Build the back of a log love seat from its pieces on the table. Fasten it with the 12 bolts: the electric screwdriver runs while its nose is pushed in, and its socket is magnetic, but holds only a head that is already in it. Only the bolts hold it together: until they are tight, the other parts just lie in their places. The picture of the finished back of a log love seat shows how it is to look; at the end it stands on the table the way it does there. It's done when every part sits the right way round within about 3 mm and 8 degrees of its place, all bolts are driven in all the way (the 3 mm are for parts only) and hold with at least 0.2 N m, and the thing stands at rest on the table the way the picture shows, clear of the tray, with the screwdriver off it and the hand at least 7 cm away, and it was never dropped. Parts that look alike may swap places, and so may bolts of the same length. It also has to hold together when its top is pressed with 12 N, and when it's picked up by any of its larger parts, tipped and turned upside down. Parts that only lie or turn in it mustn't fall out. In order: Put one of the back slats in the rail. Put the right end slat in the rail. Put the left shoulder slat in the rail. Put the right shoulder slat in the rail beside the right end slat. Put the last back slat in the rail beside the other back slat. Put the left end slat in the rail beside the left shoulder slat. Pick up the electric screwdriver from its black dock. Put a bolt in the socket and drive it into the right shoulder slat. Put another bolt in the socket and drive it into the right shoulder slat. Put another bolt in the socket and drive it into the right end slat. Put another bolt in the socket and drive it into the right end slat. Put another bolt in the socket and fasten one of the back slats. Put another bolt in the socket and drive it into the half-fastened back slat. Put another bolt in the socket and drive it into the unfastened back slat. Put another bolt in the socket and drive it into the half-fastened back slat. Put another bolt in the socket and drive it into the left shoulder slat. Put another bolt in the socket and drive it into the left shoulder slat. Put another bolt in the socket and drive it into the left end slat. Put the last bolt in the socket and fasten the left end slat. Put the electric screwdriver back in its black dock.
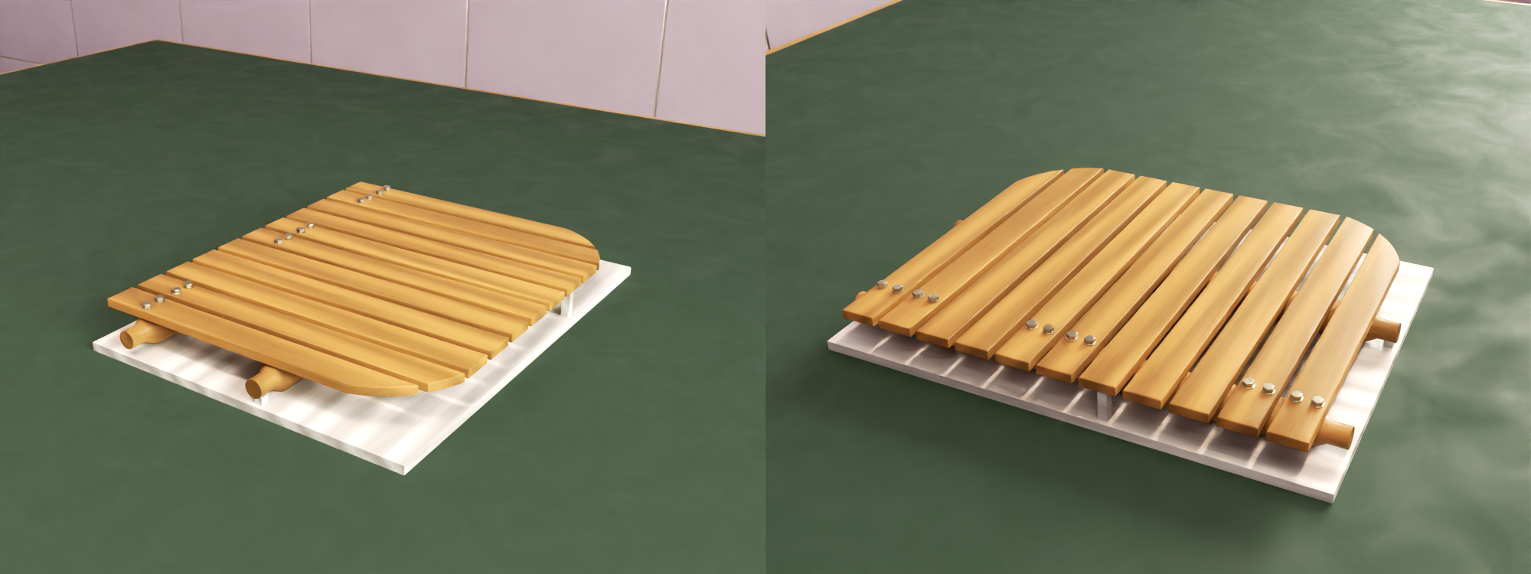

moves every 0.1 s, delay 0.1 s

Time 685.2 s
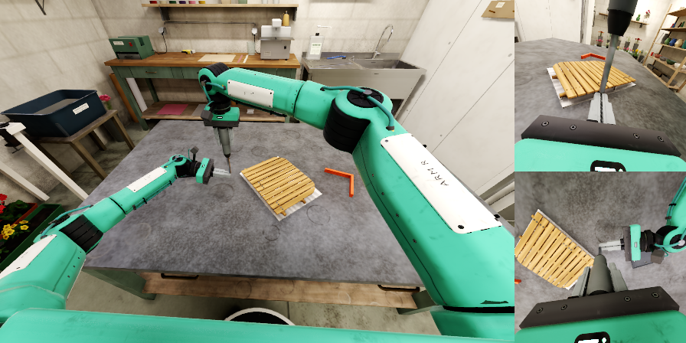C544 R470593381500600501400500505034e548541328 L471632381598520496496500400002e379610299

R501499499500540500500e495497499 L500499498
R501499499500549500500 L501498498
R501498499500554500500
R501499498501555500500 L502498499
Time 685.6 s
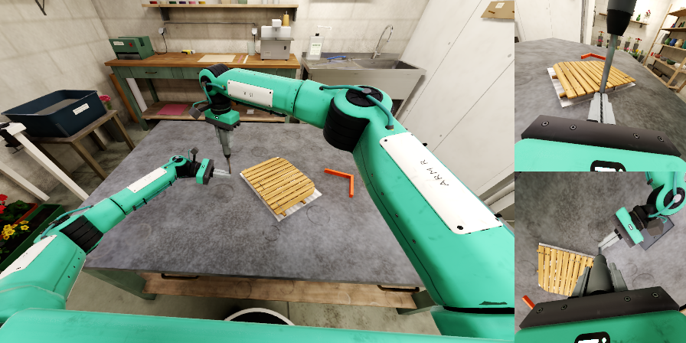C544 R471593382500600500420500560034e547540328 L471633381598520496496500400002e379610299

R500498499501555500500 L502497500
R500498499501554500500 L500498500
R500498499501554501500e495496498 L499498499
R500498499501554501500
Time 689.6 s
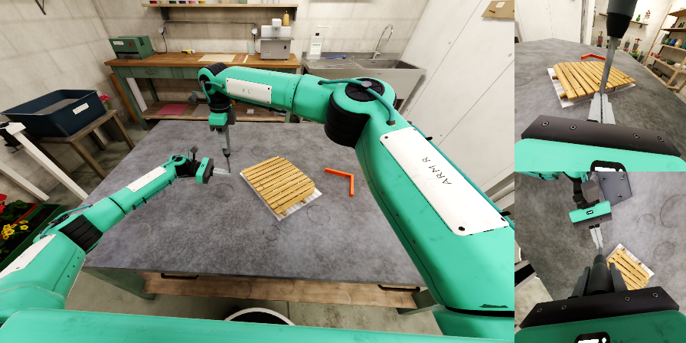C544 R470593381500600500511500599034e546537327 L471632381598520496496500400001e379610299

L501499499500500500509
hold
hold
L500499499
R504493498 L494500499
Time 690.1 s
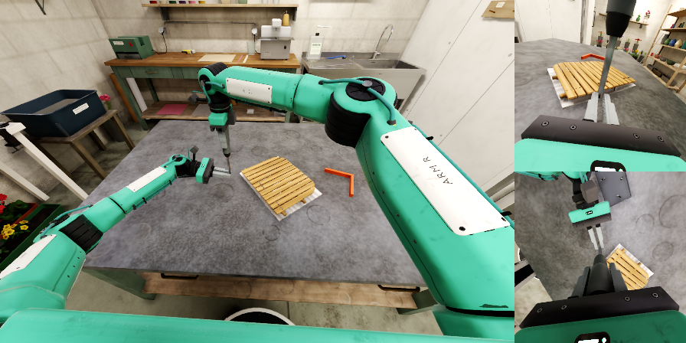C544 R470593382500600501511499599034e547537327 L471632381598519496496499400010e379610299

R510489500 L487502500501500501500
R521491506 L480504506509501506500
R533499513 L476506512518504513500e496483508
R541508520 L477506516524507519500
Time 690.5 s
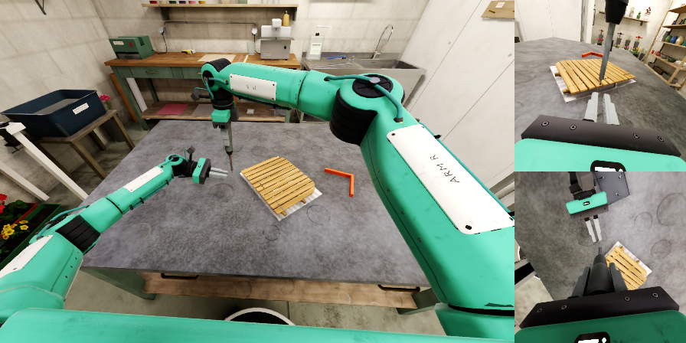C544 R474590383500600501511499599034e550535327 L466633382597523496495504400010e378609298

R542515522 L479506519527509523500
R535518519 L482506519528513525500
R526517514 L482506518528516526500
R514515507 L484505518526518526500
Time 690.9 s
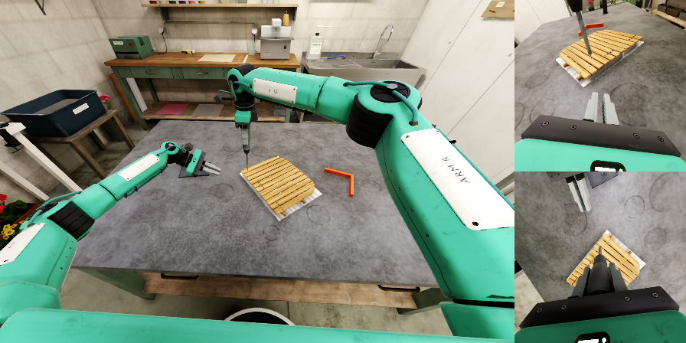C544 R490596392500600500511500599034e560539328 L456637390585553498476536410010e377599304

R506511502 L484504518524520526500
R501505499 L484503518522522526500
L484504518520524527500
L483503518517525527500
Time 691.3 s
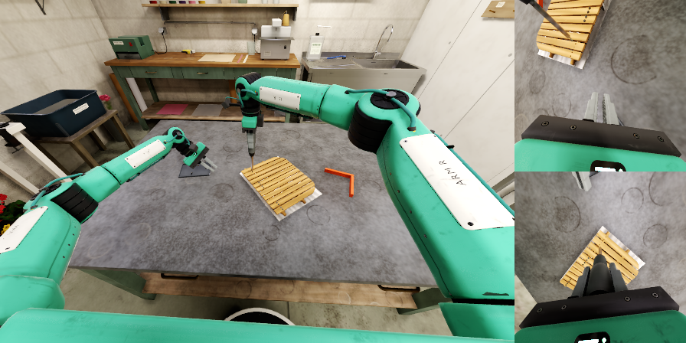C544 R494602394500600500511500599034e561542329 L449640398559581501436547439010e380590311

L483502519514526526500
L482501520511527526500
L483502521508526525500
L484504520506523522500
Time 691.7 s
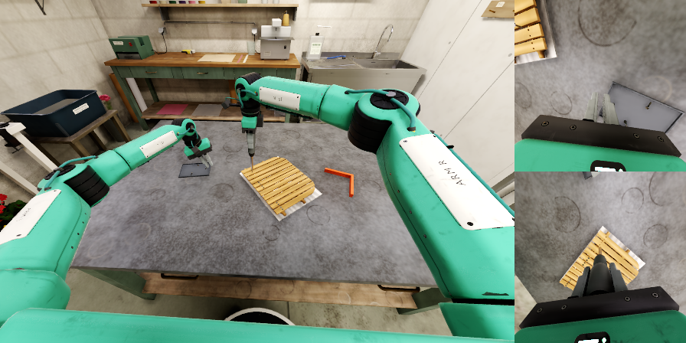C544 R493602394500600500511500599034e561542329 L440641407525597504406525478010e389582319

L486508518503518518500
L491510511502510510500
L497511504501504504500
L500508499
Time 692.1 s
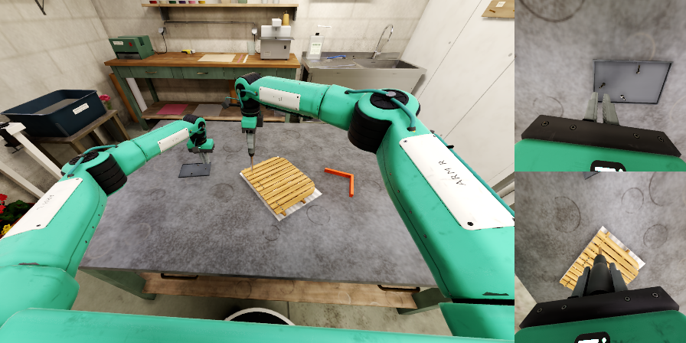C544 R493602394500600500511500599034e561542329 L434644414501600505400501505010e398578325

hold
hold
hold
hold
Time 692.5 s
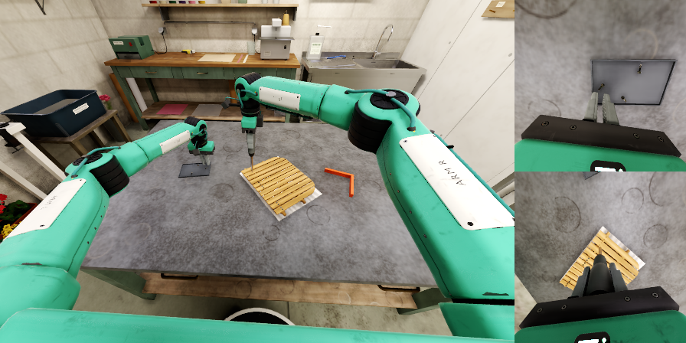C544 R493602394500600500511500599034e561542329 L434647415501600505400500506010e399579325

hold
hold
hold
hold
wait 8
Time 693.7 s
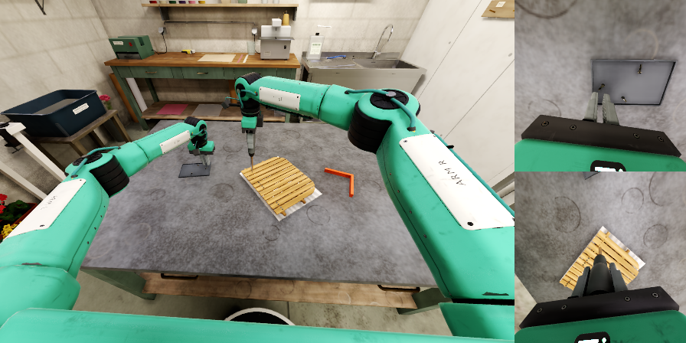C544 R493602394500600500511500599034e561542329 L434647415501600506400500506010e399579325

hold
hold
hold
hold
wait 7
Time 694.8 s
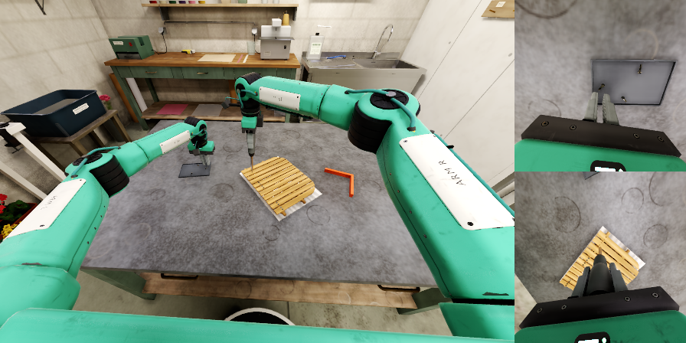C544 R493602394500600500511500599034e561542329 L434647415501600506400500506010e399579325

hold
hold
hold
hold
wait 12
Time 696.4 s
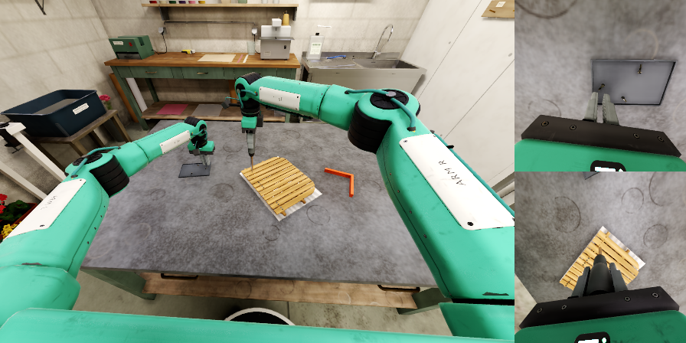C544 R493602394500600500511500599034e561542329 L434647415501600506400500506010e399579325

hold
hold
hold
hold
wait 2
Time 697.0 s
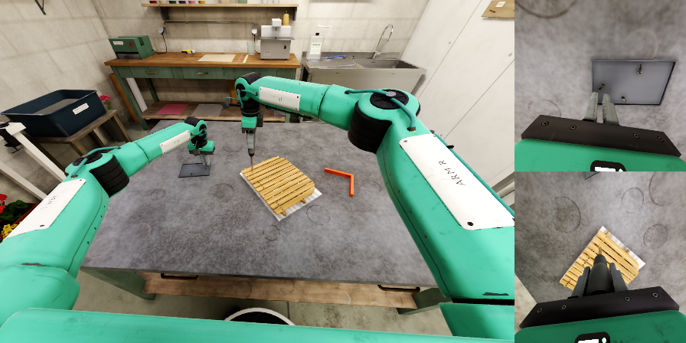C544 R493602394500600500511500599034e561542329 L434647415501600506400500506010e399579325

hold
hold
hold
hold
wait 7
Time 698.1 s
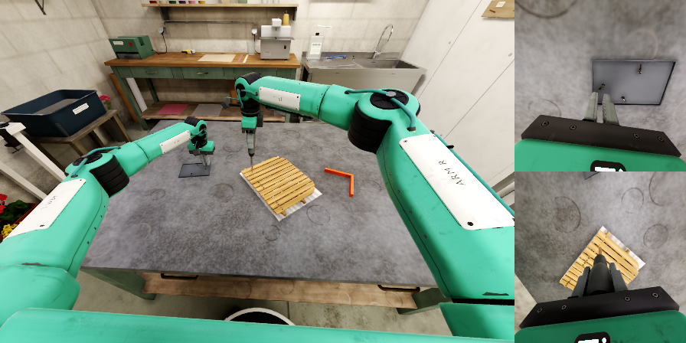C544 R493602394500600500511500599034e561542329 L434647415501600506400500506010e399579325

hold
hold
hold
hold
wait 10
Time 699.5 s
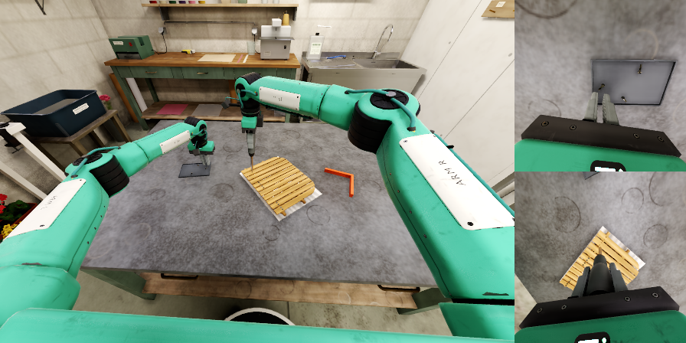C544 R493602394500600500511500599034e561542329 L434647415501600506400500506010e399579325

hold
hold
hold
hold
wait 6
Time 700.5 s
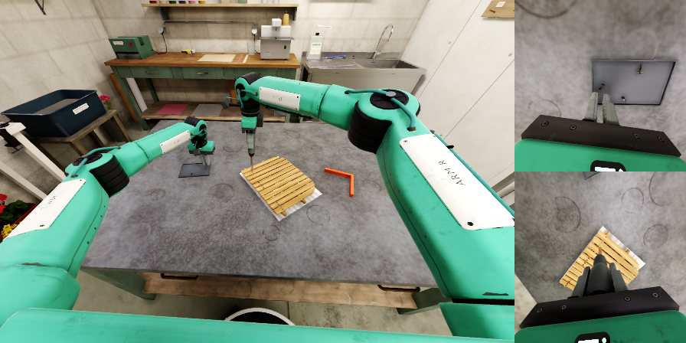C544 R493602394500600500511500599034e561542329 L434647415501600506400500506010e399579325

hold
hold
hold
hold
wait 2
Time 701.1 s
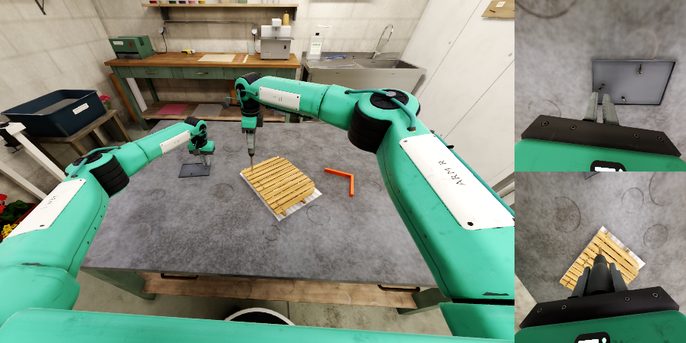C544 R493602394500600500511500599034e561542329 L434647415501600506400500506010e399579325

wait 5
R500499499
R498500499
R496501498
R497501498
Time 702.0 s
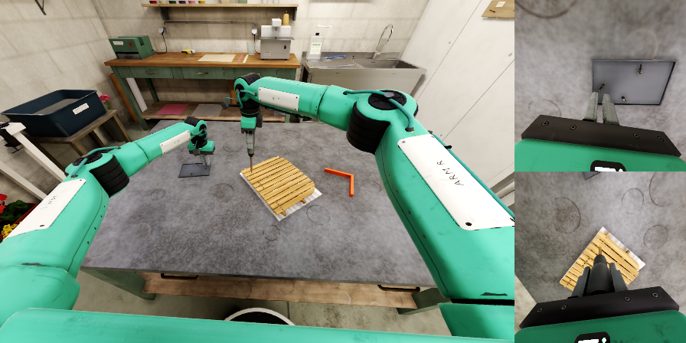C544 R493602394500600500511500599034e560542329 L434647415501600506400500506010e399579325

R499501498
R501500498
R501500498 L500498497500501500500
R501500498 L499499492499503501500
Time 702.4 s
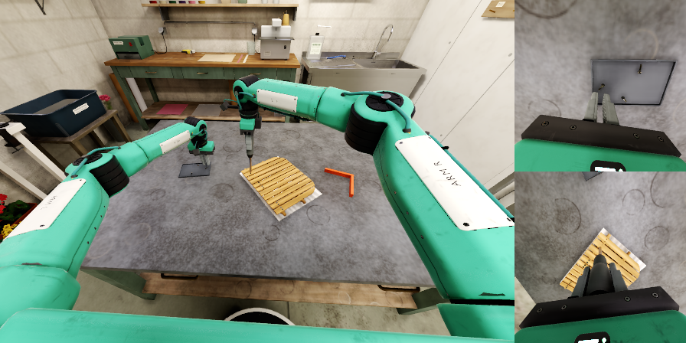C544 R492603394500600500511500599034e560543329 L434647415501600505400500506010e399579325

R500500498 L498501488498505501500
R501500498 L499502486497507500500
L499504487497506500500
R501500499 L500505491498504500500
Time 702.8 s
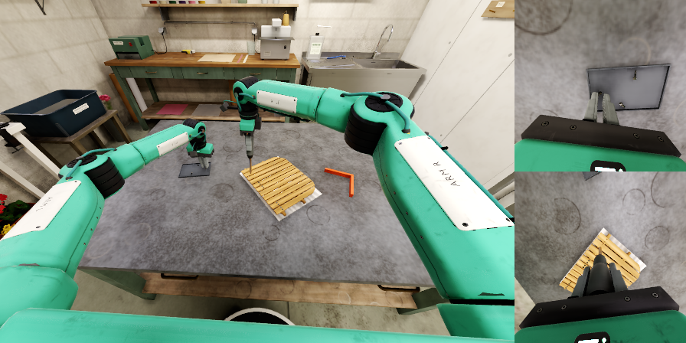C544 R492604394501600501511499599034e560543329 L433648410501600502401500514010e396579324

R501500499 L500505495498503500500
L501504497
L501502498
hold
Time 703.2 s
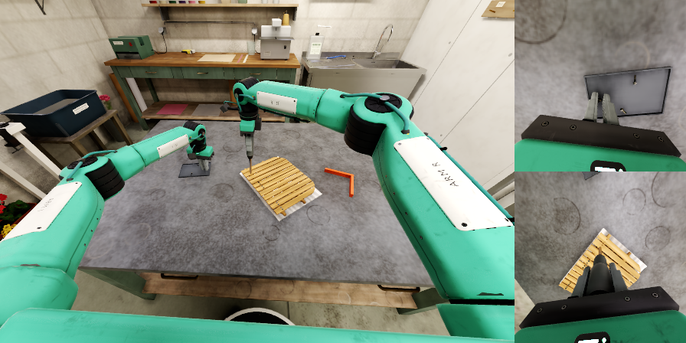C544 R492605394500600500511499599034e560544329 L433650409501600500401501517010e396581324

L500499499501500501490
hold
L501499498500500500500
hold
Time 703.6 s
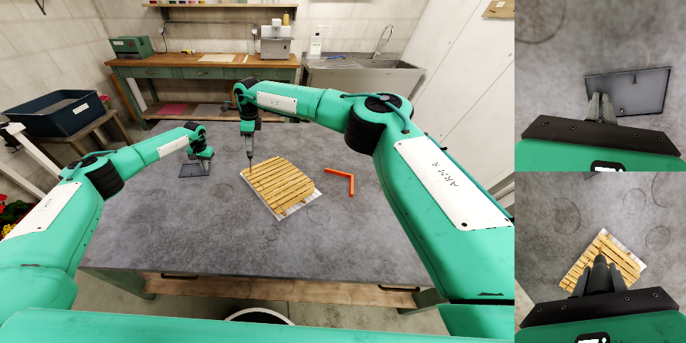C544 R492605394500600501511499599034e560544329 L433651409500600501401500517006e396581324

L501498499
L501495499500497500500
L501492498500494500500
L500491498500490500500
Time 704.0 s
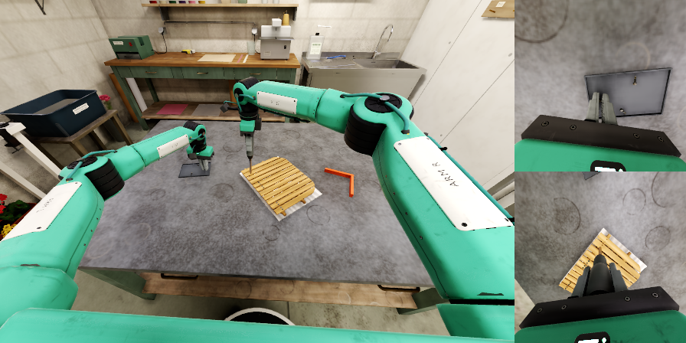C544 R492605394500600500511500599034e560544329 L433650409500600500401500514006e396580324

L499493499500487500500
L499496499500485500500
L498498499500484500500
L498499499500485500500
